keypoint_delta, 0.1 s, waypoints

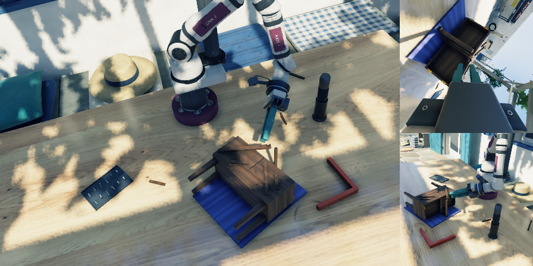R 75 816 688, -35 38 -85, 25 -84 -48, 16. Camera 947, -11 74 66, 99 14 0

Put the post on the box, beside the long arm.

R500481490497525521500533511
